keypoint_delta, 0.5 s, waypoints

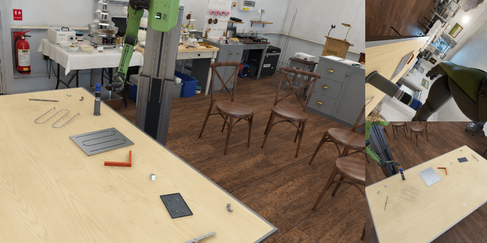R -372 735 2055, -58 0 -81, 81 0 -58, 96, tips 15 -12 123, 23 106 124, 6 106 125, -10 41 66. Base. Camera 1657, 6 40 91, 99 -15 0

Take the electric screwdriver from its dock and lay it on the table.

R500521500t500500500i500500500r500500500 B500500500
